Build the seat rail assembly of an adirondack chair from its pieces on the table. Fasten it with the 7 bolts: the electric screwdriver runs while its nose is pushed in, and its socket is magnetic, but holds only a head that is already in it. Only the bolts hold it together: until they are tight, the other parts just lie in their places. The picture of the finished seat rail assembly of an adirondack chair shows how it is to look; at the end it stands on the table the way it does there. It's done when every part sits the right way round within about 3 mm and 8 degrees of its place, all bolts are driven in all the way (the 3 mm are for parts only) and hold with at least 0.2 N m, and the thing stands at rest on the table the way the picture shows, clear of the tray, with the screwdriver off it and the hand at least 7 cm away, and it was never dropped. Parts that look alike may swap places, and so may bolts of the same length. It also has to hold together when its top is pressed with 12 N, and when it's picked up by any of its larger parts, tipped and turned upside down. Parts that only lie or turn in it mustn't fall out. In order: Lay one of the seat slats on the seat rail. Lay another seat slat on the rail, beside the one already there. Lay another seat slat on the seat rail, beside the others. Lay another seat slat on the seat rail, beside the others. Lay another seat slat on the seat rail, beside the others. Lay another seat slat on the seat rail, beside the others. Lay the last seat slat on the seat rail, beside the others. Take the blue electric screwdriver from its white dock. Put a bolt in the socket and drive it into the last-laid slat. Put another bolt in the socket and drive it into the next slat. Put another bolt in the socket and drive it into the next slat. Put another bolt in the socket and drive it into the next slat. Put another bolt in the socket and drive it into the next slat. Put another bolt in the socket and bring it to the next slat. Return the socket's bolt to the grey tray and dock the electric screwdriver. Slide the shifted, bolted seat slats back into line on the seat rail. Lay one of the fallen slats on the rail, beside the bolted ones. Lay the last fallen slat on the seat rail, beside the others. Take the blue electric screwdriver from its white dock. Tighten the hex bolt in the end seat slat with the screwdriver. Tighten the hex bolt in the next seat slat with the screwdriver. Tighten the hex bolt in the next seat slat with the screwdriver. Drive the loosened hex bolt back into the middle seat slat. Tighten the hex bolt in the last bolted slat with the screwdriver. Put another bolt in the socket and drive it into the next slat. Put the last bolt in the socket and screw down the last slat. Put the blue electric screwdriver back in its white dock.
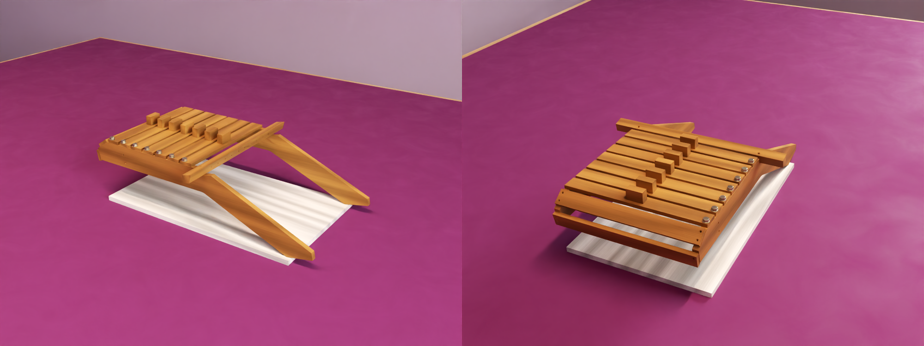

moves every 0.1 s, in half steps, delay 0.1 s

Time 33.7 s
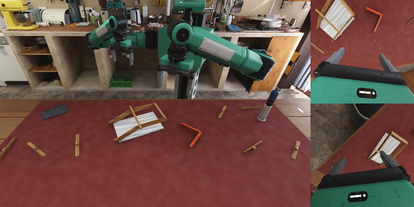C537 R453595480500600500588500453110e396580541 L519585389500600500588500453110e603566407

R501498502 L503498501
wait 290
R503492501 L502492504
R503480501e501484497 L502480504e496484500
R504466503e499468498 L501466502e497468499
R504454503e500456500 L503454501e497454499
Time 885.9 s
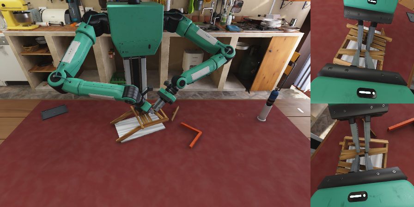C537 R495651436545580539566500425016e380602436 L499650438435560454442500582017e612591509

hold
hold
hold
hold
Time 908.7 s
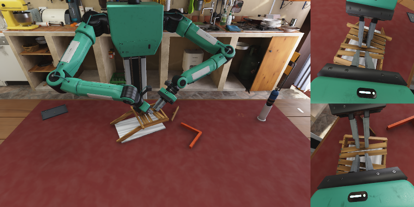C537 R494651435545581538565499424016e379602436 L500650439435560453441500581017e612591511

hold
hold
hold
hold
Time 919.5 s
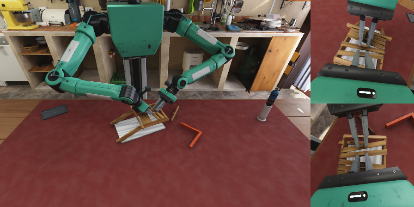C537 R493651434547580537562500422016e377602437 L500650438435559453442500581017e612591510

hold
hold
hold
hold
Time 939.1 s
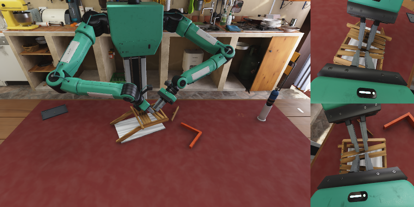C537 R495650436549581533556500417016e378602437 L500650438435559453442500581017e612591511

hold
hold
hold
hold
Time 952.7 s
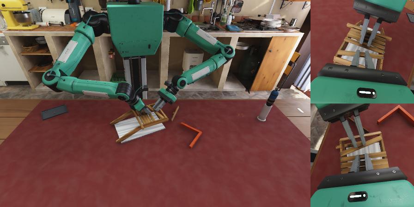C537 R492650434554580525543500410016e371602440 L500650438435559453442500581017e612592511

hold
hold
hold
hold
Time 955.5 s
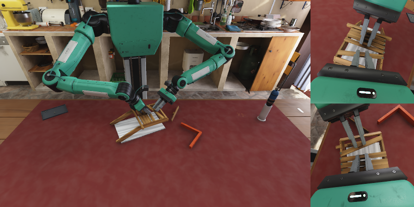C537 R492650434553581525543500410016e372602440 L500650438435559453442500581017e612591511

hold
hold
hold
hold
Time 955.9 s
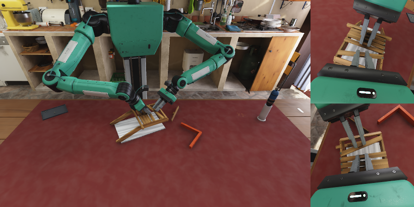C537 R492650434553581525543500410016e372602440 L500650438435559453442500581017e612591511

hold
hold
hold
hold
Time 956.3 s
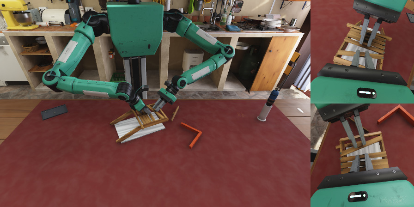C537 R492650434553581525543500410016e372602440 L500650438435559453442500581017e612591511

hold
hold
hold
hold
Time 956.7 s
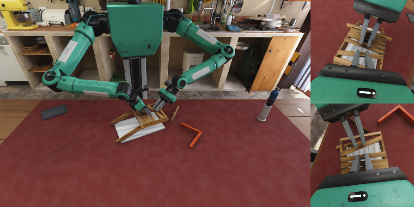C537 R492650434553581525543500410016e372602440 L500650438435559453442500581017e612591511

hold
hold
hold
hold
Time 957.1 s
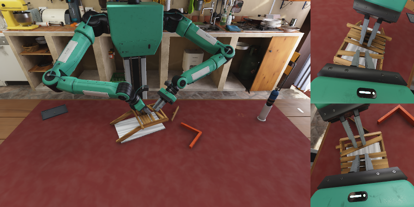C537 R492650434553581525543500410016e372602440 L500650438435559453442500581017e612591511

hold
hold
hold
hold
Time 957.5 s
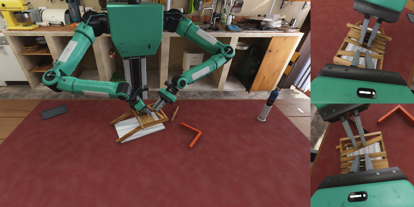C537 R492650434553581525543500410016e372602440 L500650438435559453442500581017e612591511

hold
hold
hold
hold
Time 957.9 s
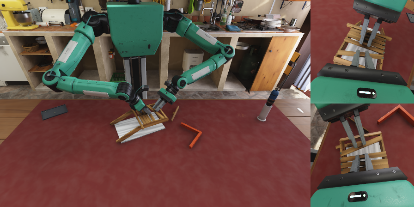C537 R492650434553581525543500410016e372602440 L500650438435559453442500581017e612591511

hold
hold
hold
hold
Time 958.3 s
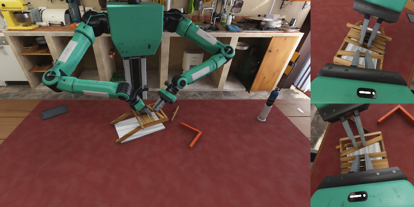C537 R492650434553581525543500410016e372602440 L500650438435559453442500581017e612591511

hold
hold
hold
hold
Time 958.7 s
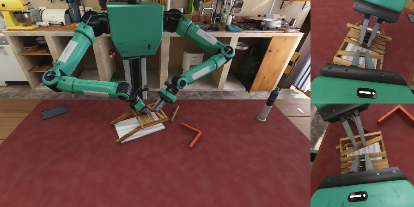C537 R492650434553581525543500410016e372602440 L500650438435559453442500581017e612591511

hold
hold
hold
hold
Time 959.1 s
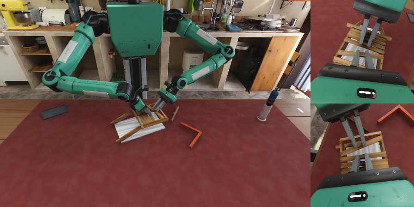C537 R492650434553581525543500410016e372602440 L500650438435559453442500581017e612591511

hold
hold
hold
hold
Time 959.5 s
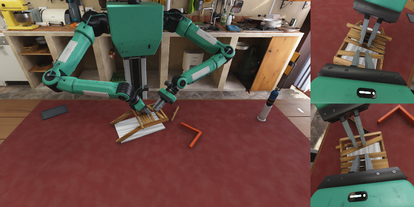C537 R492650434553581525543500410016e372602440 L500650438435559453442500581017e612591511

hold
hold
hold
hold
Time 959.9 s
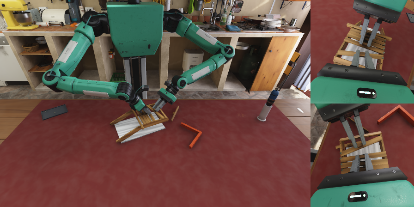C537 R492650434553581525543500410016e372602440 L500650438435559453442500581017e612591511

hold
R502502499
R504502500
R505502502
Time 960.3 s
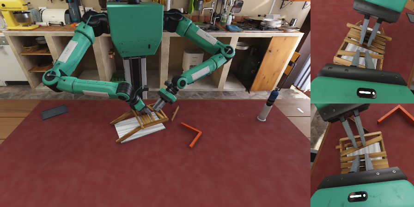C537 R492650434553581525543500410016e372602439 L500650438435559453442500581017e612591511

R505502502
R505502502
hold
hold
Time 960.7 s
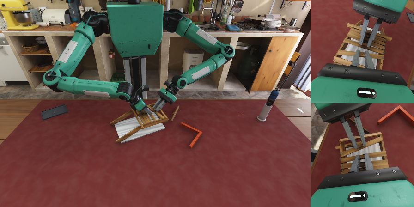C537 R492650434553581525543500410016e372602439 L500650438435559453442500581017e612591511

hold
hold
hold
hold
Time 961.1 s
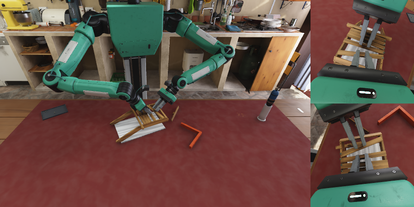C537 R492650434553581525543500410016e372602439 L500650438435559453442500581017e612591511

hold
hold
hold
hold
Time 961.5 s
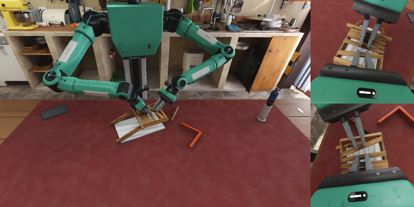C537 R492650434553581525543500410016e372602439 L500650438435559453442500581017e612591511

hold
hold
hold
hold
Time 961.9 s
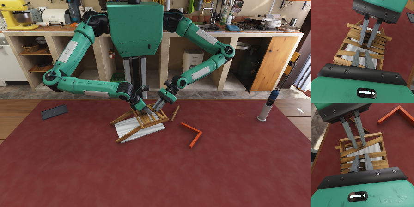C537 R492650434553581525543500410016e372602439 L500650438435559453442500581017e612591511

hold
hold
hold
hold
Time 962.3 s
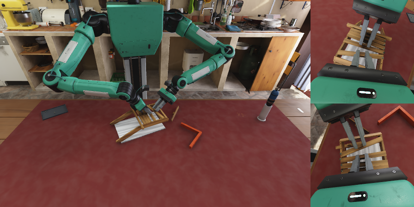C537 R492650434553581525543500410016e372602439 L500650438435559453442500581017e612591511

hold
hold
hold
hold
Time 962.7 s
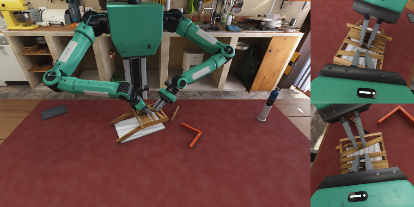C537 R492650434553581525543500410016e372602439 L500650438435559453442500581017e612591511

hold
hold
hold
hold
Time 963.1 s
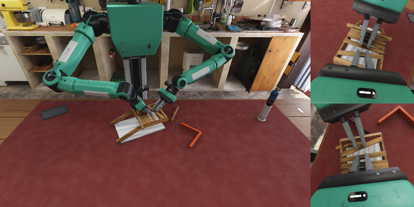C537 R492650434553581525543500410016e372602439 L500650438435559453442500581017e612591511

hold
hold
hold
hold
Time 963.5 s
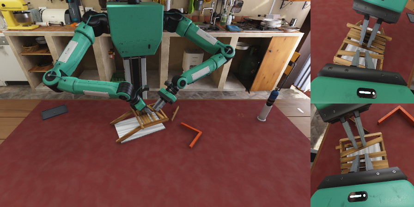C537 R492650435553581525543500410016e372602439 L500650438435559453442500581017e612591511

hold
hold
hold
hold
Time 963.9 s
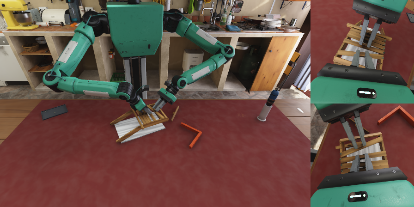C537 R492650435553581525543500410016e372602439 L500650438435559453442500581017e612591511

hold
hold
hold
hold
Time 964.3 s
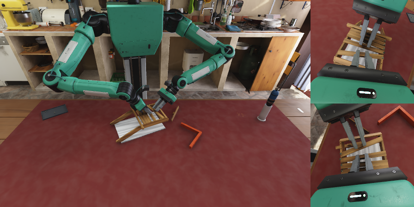C537 R492650435553581525543500410016e372602439 L500650438435559453442500581017e612591511

R500500500
R498500501
R497500499
R497500499
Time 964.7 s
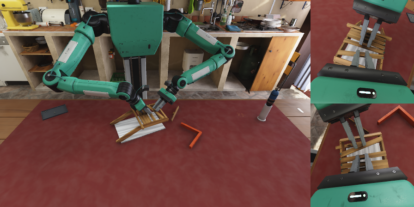C537 R492650434554581525543500410016e372602440 L500650438435559453442500581017e612591511

hold
hold
hold
hold
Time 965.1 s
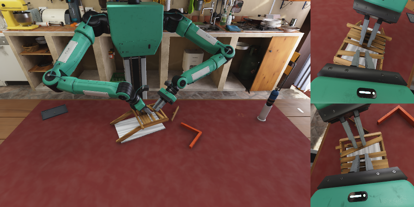C537 R492650434554581525542500409016e372603440 L500650438435559453442500581017e612591511

hold
hold
hold
hold
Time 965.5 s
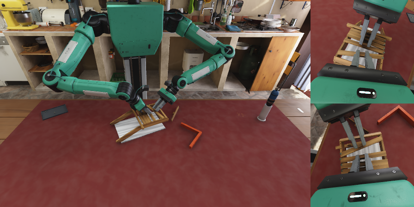C537 R492650434554581525542500409016e372603440 L500650438435559453442500581017e612591511

hold
hold
hold
hold
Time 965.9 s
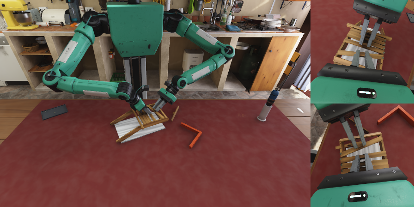C537 R492650434554581525542500409016e372603440 L500650438435559453442500581017e612591511

hold
hold
hold
hold
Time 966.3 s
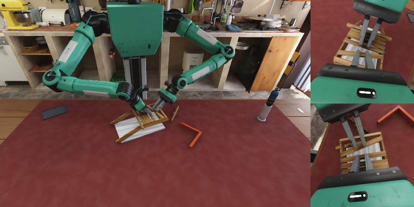C537 R492650434554581525542500409016e372603440 L500650438435559453442500581017e612591511

hold
hold
hold
hold
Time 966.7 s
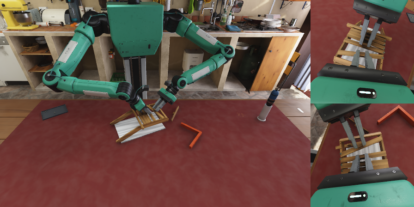C537 R492650434554581525542500409016e372603440 L500650438435559453442500581017e612591511

hold
hold
hold
hold
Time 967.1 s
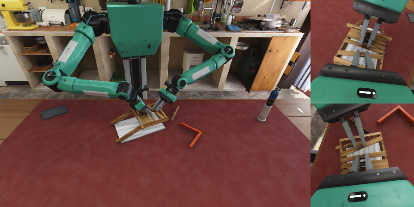C537 R492650434554581525542500409016e372603440 L500650438435559453442500581017e612591511

hold
hold
hold
hold
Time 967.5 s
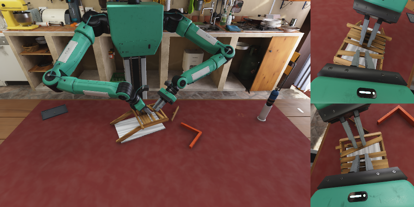C537 R492650434554581525542500409016e372603440 L500650438435559453442500581017e612591511

hold
hold
hold
hold
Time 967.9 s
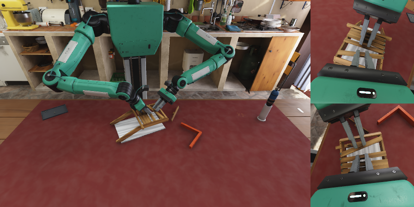C537 R492650434554581525542500409016e372603440 L500650438435559453442500581017e612591511

hold
hold
hold
hold
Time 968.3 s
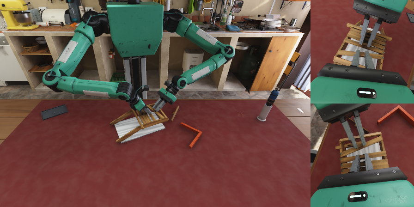C537 R492650434554581525542500409016e372603440 L500650438435559453442500581017e612591511

hold
R498500501500500500515
R498500501500500500513
R500498500
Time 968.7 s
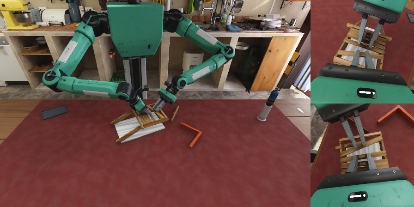C537 R492651434554581525542500409029e371603440 L500650438435559453442500581017e612591511

hold
hold
hold
hold
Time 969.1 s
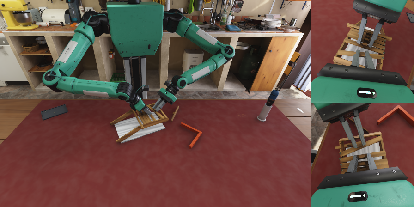C537 R492650434554581525542500409029e372602440 L500650438435559453442500581017e612591511

hold
R498498501
R497496499
R496494500
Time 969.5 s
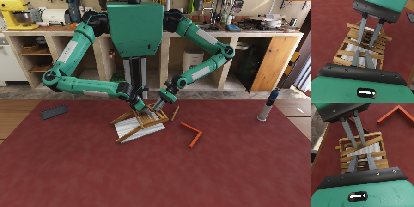C537 R492650434554581525542500409029e371602440 L500650438435559453442500581017e612591511

R492496497501502502500
R486498494501506502500
R483500493500506500500
R484500494500506500500
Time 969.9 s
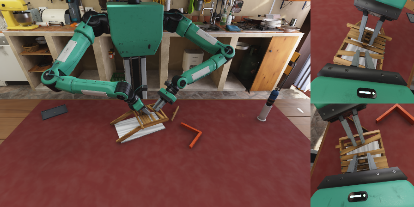C537 R489650433554581524540500408029e369602440 L500650438435559453442500581017e612591511

R487502495
R492502497500502500495
hold
R499502503
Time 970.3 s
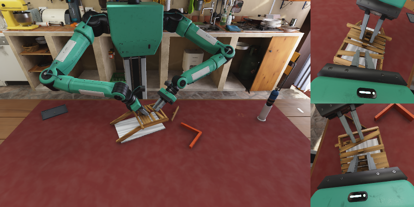C537 R488650432554581523538500407024e367601441 L500650438435559453442500581017e612591511

R499502503498500501483
hold
hold
hold
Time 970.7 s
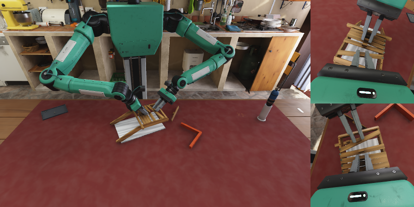C537 R488650432554581522538500407016e367601441 L500650438435559453442500581017e612591511

R500500500500500500492
hold
hold
hold
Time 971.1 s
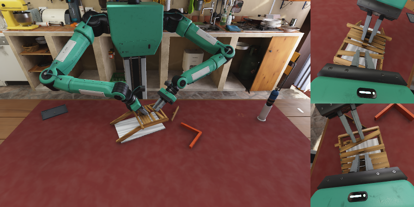C537 R488650432554581522538500407016e367601441 L500650438435559453442500581017e612591511

hold
hold
hold
hold
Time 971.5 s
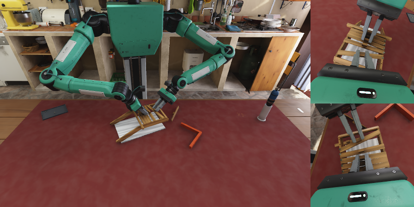C537 R488650432554581522538500407016e367601441 L500650438435559453442500581017e612591511

hold
hold
hold
hold
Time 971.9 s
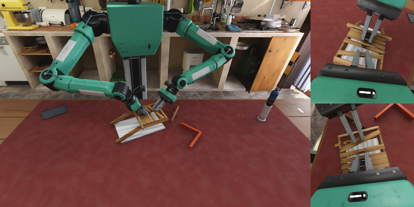C537 R488650432554581522538500407016e367601441 L500650438435559453442500581017e612591511

hold
hold
hold
hold
